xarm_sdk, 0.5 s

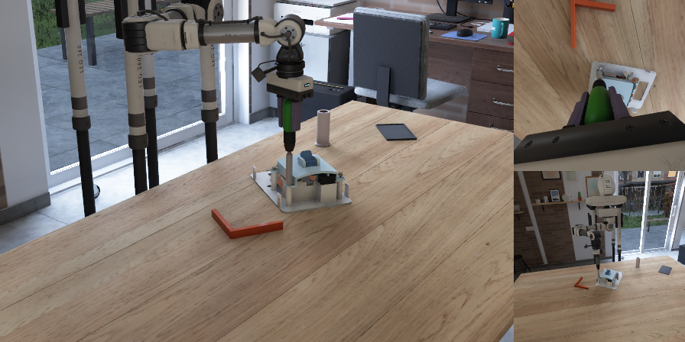R 690 -197 222, 0 1 -100, -99 17 0, 34. Base. Camera 1661 -1575 779, -57 73 -37, 79 61 0
arm.set_servo_cartesian([689.8, -197.2, 221.9, -179.8, 0.6, -99.9])
arm.set_gripper_position(264)
base.move(0.0, 0.0, 0.0)

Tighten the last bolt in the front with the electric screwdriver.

arm.set_servo_cartesian([690.2, -197.1, 216.5, -179.8, 0.5, -99.9])
arm.set_gripper_position(189)
base.move(0.0, 0.2, 0.0)
